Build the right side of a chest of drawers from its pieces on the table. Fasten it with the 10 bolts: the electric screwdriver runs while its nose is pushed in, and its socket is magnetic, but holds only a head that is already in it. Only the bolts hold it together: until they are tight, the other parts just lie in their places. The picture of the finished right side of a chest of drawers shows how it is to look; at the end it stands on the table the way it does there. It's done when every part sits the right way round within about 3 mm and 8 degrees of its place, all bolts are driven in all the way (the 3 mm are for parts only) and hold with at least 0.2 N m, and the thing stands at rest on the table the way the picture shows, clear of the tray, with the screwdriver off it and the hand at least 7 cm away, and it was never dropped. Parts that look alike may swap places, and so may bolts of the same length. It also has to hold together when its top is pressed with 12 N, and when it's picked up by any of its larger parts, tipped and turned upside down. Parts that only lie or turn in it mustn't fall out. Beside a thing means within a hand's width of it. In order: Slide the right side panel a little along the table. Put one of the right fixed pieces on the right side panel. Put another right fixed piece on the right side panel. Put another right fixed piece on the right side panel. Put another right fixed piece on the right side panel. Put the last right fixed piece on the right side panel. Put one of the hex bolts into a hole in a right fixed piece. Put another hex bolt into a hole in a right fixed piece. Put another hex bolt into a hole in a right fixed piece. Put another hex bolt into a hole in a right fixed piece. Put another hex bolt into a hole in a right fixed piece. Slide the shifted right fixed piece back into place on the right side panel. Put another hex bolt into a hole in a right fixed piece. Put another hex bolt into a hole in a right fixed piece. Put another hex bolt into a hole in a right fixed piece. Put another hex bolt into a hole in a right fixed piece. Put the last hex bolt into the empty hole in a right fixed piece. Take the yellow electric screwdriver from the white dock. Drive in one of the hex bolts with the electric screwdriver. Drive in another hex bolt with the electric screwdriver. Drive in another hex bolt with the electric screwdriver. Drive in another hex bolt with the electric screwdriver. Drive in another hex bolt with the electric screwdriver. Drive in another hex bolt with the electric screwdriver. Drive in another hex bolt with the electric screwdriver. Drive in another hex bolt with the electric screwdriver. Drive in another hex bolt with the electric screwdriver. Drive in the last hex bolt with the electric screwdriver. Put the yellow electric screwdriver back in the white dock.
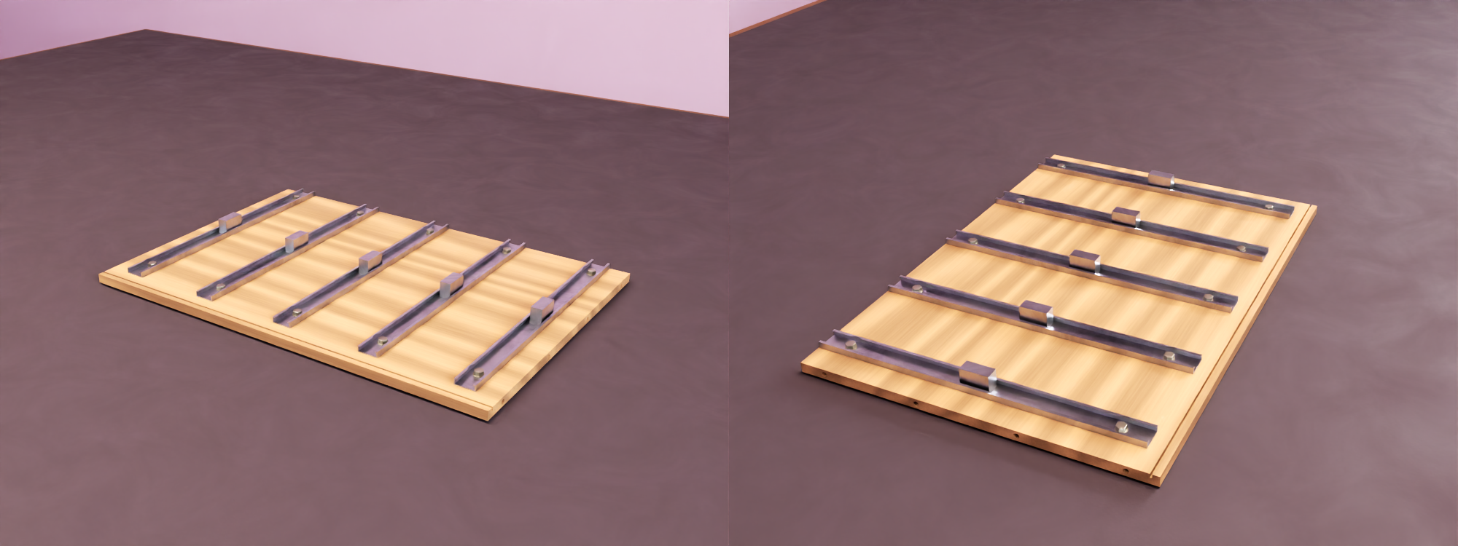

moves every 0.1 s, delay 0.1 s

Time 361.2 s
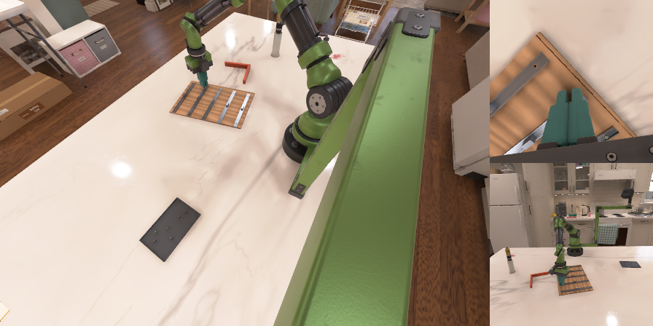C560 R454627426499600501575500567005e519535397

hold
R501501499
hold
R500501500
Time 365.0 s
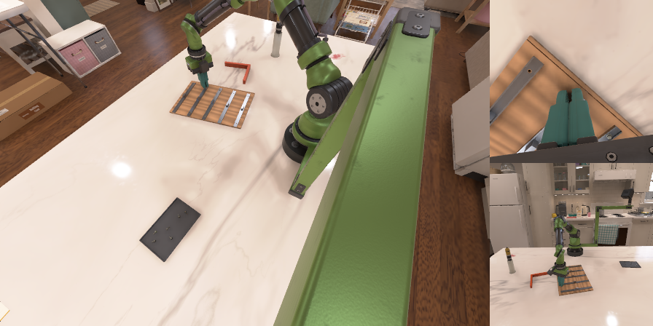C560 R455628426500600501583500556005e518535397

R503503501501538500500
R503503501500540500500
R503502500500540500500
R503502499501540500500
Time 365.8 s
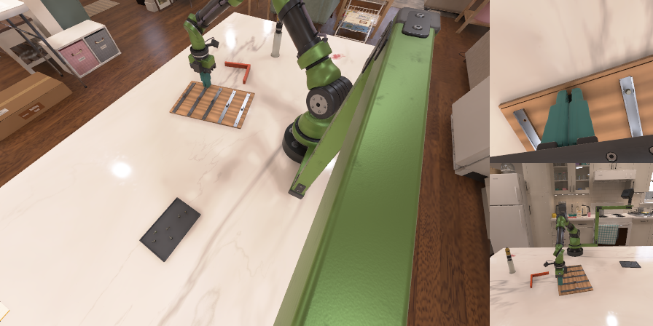C560 R458628426501600501587500451005e516532393

R502502496500540500500
R502502496500540500500
R502502496500540500500
R501502496500540500500
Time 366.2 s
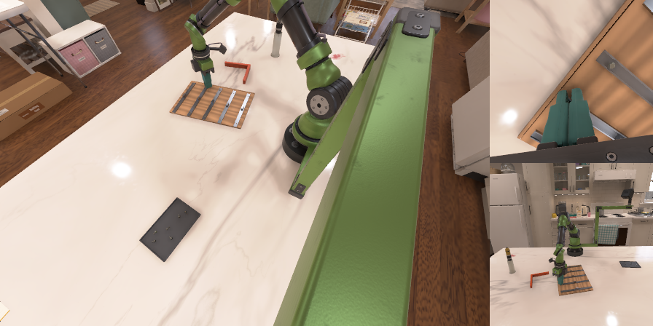C560 R459628425501600501539500408005e514530388

R501503496500541499500
R500502496500541499500
R499502496500540500500
R499502496500540500500
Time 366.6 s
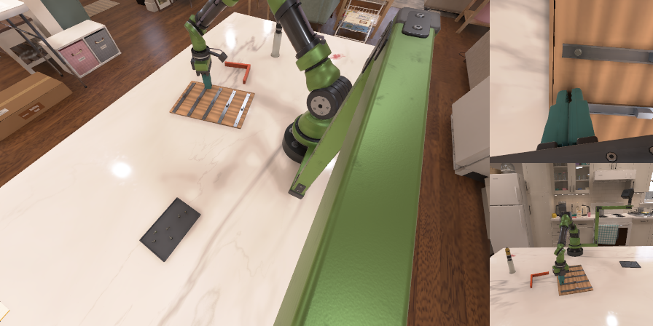C560 R459628423502600500482500402005e511529384

R498502496500540500500
R497502497500540500500
R497502497500540500500
R497502498500540500500
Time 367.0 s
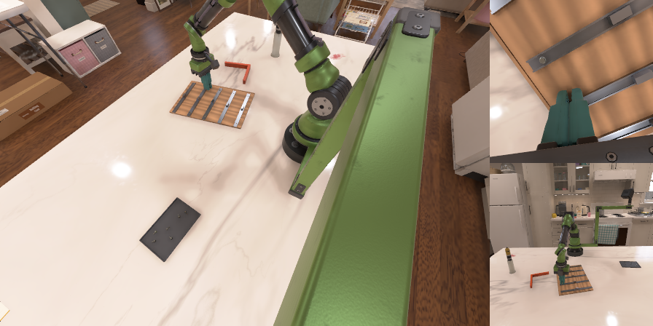C560 R459628422501600499431500428005e508529381

R496502498500540500500
R496502499500541500500
R496502500500541501500
R496502500500540501500
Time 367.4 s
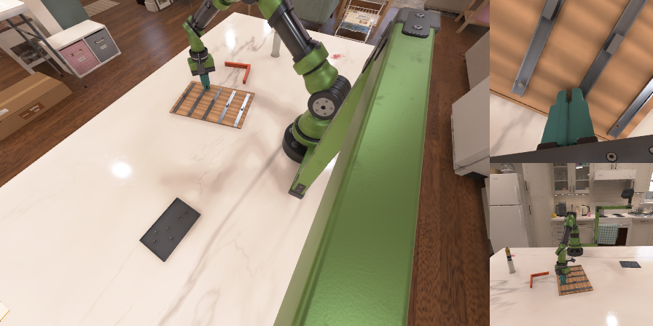C560 R457628421501600498402500478005e505529377

R495502501500540500500
R495502501500540500500
R495502502501540500500
R496502502501540500500
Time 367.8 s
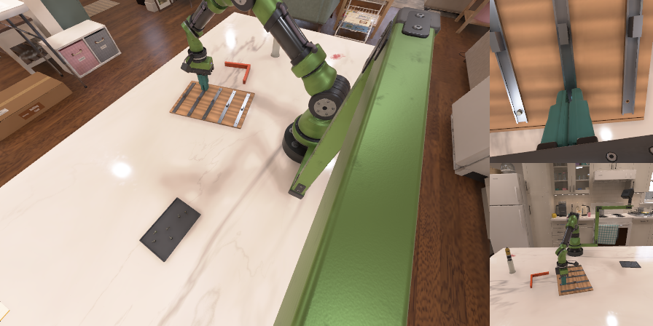C560 R456628421500600498404500528005e502531375

R496502502500540500500
R497502503500540501500
R497502503500540500500
R498502503500540500500
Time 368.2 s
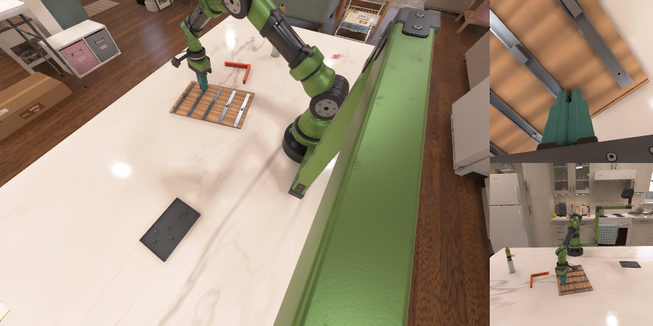C560 R454628422499600499441500581005e498533370

R498502503500540500500
R499502503500541500500
R499502503500541500500
R500502504500540500500
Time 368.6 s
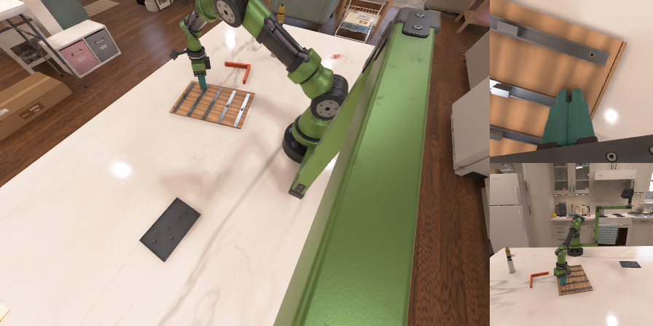C560 R454628423499600500488500599005e495535368

R501502504500540500500
R501502504500540500500
R502502504500540500500
R502502503501537500500
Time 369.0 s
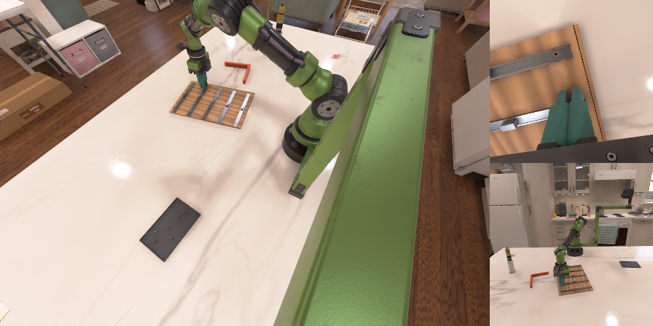C560 R454628425499600500544501590005e492539365

R502502502501532500500
R502502502500527500500
R502502501500523500500
R502501501500522500500
